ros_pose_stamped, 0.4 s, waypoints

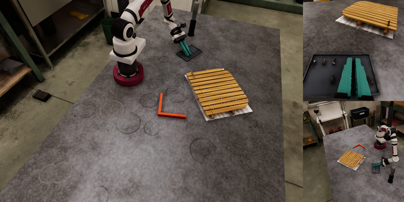R 266 301 17, 72 -46 -53, -54 -84 0, 6. Camera 403 -648 745, -23 56 -79, 93 38 0
pose: {position: {x: 0.2655, y: 0.3009, z: 0.0165}, orientation: {x: 0.838, y: -0.246, z: 0.467, w: 0.138}}
gripper: {position: 0.0063}

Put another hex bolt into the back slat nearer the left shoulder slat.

pose: {position: {x: 0.2666, y: 0.3013, z: 0.0206}, orientation: {x: 0.841, y: -0.245, z: 0.464, w: 0.136}}
gripper: {position: 0.0052}
